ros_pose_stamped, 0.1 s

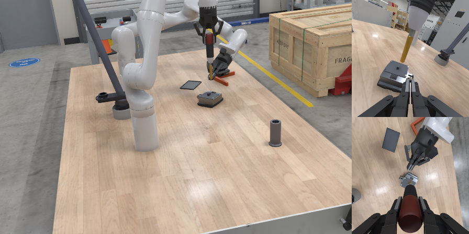R 422 21 294, 0 0 -100, 96 -28 0, 33. L 442 82 99, -68 -65 -35, -73 59 33, 2. Camera -45 -1741 753, 14 90 -41, 98 -20 -9
right_pose: {position: {x: 0.4222, y: 0.0206, z: 0.2941}, orientation: {x: 0.801, y: 0.598, z: -0.002, w: 0.001}}
right_gripper: {position: 0.0334}
left_pose: {position: {x: 0.4423, y: 0.0824, z: 0.0988}, orientation: {x: 0.435, y: -0.696, z: 0.115, w: 0.559}}
left_gripper: {position: 0.0019}

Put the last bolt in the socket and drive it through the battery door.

right_pose: {position: {x: 0.4351, y: 0.0260, z: 0.2951}, orientation: {x: 0.757, y: 0.653, z: -0.002, w: 0.001}}
right_gripper: {position: 0.0239}
left_pose: {position: {x: 0.4478, y: 0.0688, z: 0.0930}, orientation: {x: 0.341, y: -0.724, z: 0.186, w: 0.570}}
left_gripper: {position: 0.0000}
